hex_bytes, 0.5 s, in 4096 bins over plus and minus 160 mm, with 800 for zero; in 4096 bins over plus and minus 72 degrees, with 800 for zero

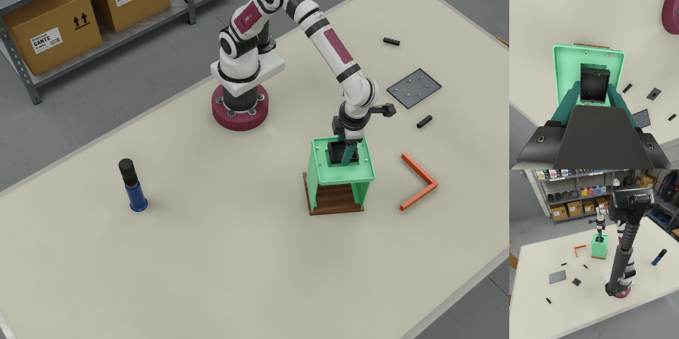R 222 1160 807, -1 100 10, -11 -10 99, 51. Camera 2135, 0 84 54, 100 0 0

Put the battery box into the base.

8057CB8658007FF80E7C1
